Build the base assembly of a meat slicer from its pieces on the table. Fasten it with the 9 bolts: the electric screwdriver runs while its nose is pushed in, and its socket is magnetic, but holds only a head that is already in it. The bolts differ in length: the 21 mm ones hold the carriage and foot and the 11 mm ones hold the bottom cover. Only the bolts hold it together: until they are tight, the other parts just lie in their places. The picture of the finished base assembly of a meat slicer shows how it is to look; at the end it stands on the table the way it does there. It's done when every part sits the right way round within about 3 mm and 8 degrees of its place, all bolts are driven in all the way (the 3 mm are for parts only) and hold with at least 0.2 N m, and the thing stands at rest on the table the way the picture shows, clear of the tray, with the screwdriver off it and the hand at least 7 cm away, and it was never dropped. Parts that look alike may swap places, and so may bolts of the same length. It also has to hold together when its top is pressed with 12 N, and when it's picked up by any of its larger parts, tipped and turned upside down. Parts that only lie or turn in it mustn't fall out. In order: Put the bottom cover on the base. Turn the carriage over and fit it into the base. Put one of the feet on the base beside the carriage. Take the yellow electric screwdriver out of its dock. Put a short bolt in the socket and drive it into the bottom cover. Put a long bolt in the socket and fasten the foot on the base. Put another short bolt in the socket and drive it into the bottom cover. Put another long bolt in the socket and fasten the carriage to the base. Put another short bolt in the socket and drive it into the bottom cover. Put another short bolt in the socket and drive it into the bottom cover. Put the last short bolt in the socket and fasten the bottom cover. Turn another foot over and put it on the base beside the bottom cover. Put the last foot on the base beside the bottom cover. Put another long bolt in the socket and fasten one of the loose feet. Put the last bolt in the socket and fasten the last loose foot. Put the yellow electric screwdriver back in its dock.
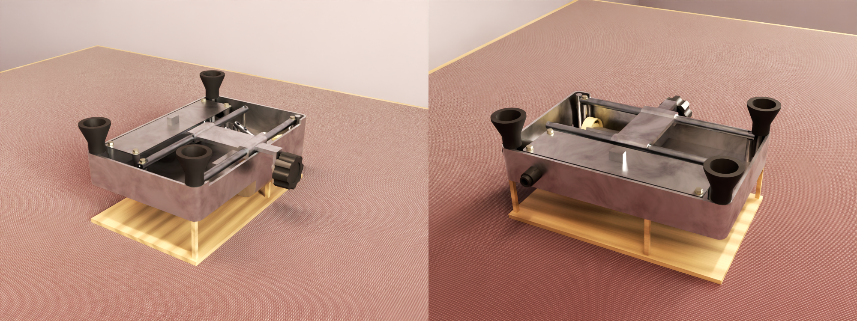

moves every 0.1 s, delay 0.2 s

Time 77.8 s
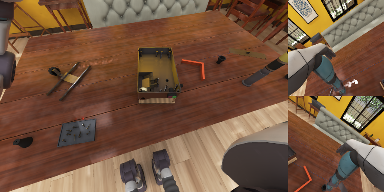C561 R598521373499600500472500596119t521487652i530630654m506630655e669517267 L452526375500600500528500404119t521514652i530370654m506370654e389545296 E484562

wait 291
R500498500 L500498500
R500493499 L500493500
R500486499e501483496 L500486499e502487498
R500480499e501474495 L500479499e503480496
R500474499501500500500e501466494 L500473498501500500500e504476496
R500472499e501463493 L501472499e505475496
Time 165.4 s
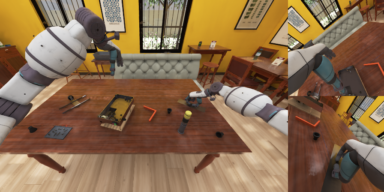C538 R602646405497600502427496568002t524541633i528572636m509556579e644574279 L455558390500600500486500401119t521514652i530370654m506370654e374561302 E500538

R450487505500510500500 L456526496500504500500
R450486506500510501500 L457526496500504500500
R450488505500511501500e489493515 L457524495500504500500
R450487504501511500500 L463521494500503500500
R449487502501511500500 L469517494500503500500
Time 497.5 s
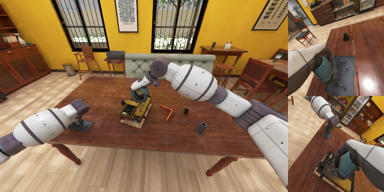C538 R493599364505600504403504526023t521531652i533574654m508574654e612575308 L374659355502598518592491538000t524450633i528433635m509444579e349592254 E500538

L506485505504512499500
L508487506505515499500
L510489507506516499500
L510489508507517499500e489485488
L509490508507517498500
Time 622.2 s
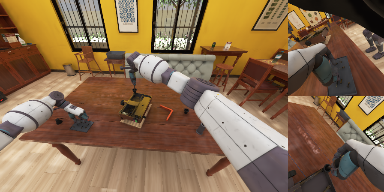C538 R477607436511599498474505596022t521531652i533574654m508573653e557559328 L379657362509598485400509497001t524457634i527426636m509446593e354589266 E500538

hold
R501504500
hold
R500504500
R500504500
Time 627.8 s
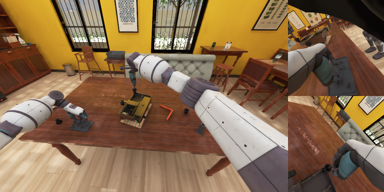C538 R477607436511599497474505597022t520531652i533574654m508573653e557559328 L379655362509598485400509497001t524457634i527426636m509446593e353589266 E500538

R500476499 L509480505500486500500
R500475499 L511482506501483500500
R500478500 L512483507501481500500
R500484500 L513484508501480499500
R500490500 L512484508500480499500
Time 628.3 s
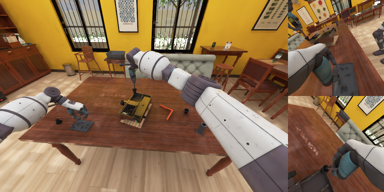C538 R477599436511599497475506597023t522531652i533574654m508573654e557554328 L383644365511599487404508475001t524457634i527426636m509446593e348585259 E500538

R500495499 L512484508500481499500e489490484
L511485507501482499500
L509488505501487499500
R500499500 L506493503501492499500
L503497502501496500500
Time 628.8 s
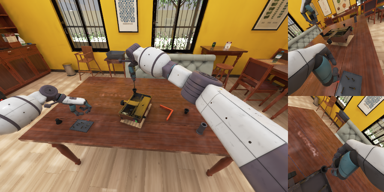C538 R477595435511599497475506597023t522531652i533574654m508573654e557553328 L389637369515598491416508447001t524457634i527426636m509446593e344582253 E500538

hold
hold
Rt504521495m500494497
hold
hold
hold
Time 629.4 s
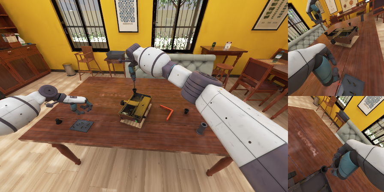C538 R477595435511599497475506597022t522531652i533574654m509573654e557553328 L391635370516598493420509441001t524457634i527426636m509446593e342581251 E500538

hold
hold
hold
hold
hold
hold
hold
hold
hold
hold
hold
hold
hold
hold
Rt503520495
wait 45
Rm500495498
hold
hold
Rt503521494m500494497 Lt500501500i500499501
Lt500507507i498490510
Lt500523518i496471519
Lt499543519i495459516
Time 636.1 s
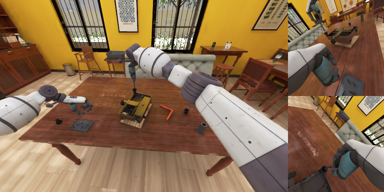C538 R477596435511599497475506597023t521531652i533574654m509573654e557553328 L390635370516598493420509441001t524458634i527426636m509446593e342581251 E500538

Lt499546511i497458506
Lt498531502
Lt498514498i500488498
Lt499506498
Lt499503499
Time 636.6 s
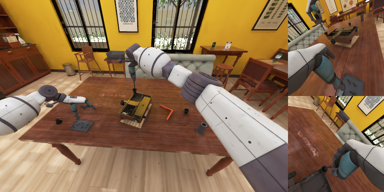C538 R477596435511599497475506597022t521531652i533574654m509573654e557553328 L390635370516598493420509441078t523508654i521374654m509446593e342581251 E500538

hold
hold
Lt500496501i500504501
L501499501500499499500t500492502i500509502
L504498504500498498500t500489501i500512501
L508497508499497497500t500489500i500512500
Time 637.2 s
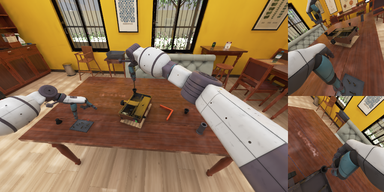C538 R477596435511599497475506597022t521531652i533574654m509573654e557553328 L390635370516598493420509441081t522511653i521374654m509446593e342581251 E500538

L514496513499495496500t500490500i500511500
L520495518499493494500t499490500i500510500
L525493523499491492500t500490500i500510500
L529492525499490490500t500489500i500505500
L531492525500489489500t500491500i500505500
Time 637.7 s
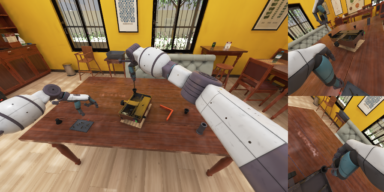C538 R477596435511599497475506597022t521531652i533574654m509573654e557553328 L397633377525597493427514434055t521495654i521392654m509446593e345583255 E500538

L533492524500489489500t500499500i500504500e511510511
L534491523501489490500t500497500i501509500m500500497
L536491523501489490500t500495500i501510500m500501496
L536491522502489489500t500493500
L536492521502489489500t500499500i499495500m500499503
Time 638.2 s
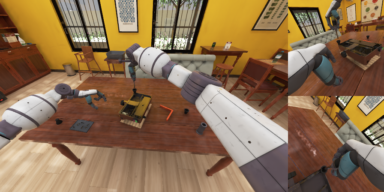C538 R477596436511599497475506597022t521531652i533574654m509573654e557553328 L415628390543590499444525421041t521486653i522403654m509446591e351589262 E500538

L536493520502489490500t500502500
L534497517503490491500e510510506
L532500514503492493500i500498500
L525504511502494494500
L520506507501496496500
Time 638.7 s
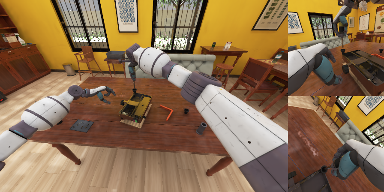C538 R477596436511599497475506597022t521531652i533574654m509573654e556553328 L435625402558581511466536413041t521484654i521400654m509445593e359597267 E500538

L513507504501497498500
L508505502
L504504500
hold
L500500500
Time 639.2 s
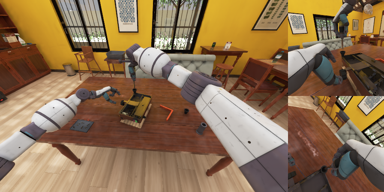C538 R477596436511599497475506597022t521531652i533574654m509573654e556553328 L442628404561578514471538412041t522484654i521400655m509445593e362600268 E500538

hold
hold
hold
Rt504521494
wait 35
Ri498487495
hold
hold
hold
hold
hold
hold
hold
hold
hold
hold
hold
hold
hold
hold
hold
hold
hold
hold
hold
hold
hold
hold
hold
hold
hold
hold
hold
hold
hold
hold
hold
L501501500
L502503500
L503507499
L505512500
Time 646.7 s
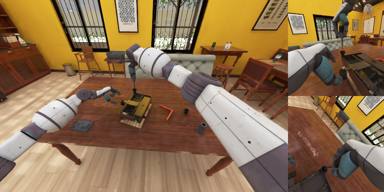C538 R477596436511599497475506597022t522531652i534574654m509573654e557553328 L442629405561578514471538412041t522484654i521400655m509445593e362600269 E500538

L508515501
L509516501
L509515501
L508513501
L507510501
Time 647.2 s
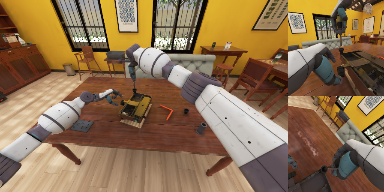C538 R477596436511599497475506597022t522531652i534574654m509573654e556553328 L445635405561578514471538412041t522484654i521400655m509445593e365603269 E500538

L507509501
L507509501
L507508501
L506507501
L504505501e501499502
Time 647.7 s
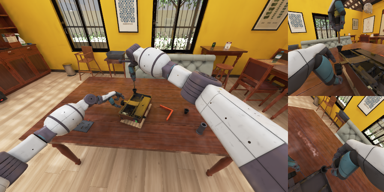C538 R477596436511599497475506597022t522531652i534574654m509573654e556553328 L449641406561578514471538412041t522484654i521400655m509445593e368607270 E500538

L502503500
hold
hold
hold
L500500500
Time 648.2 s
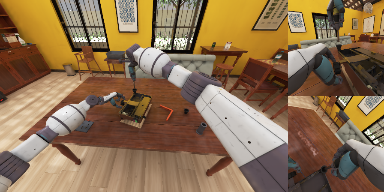C538 R477596436511599497475506597022t522531652i534574654m509573654e556553328 L451643406561578514471538412041t522484654i521400655m509445593e369607271 E500538

hold
Lt500496500i500503500
Lt500495500i500505500
Lt500495500i500505500
Lt500496500i500505500
Lt500496500i501505500
Lt500496500i501505500
Lt500496500i501505500
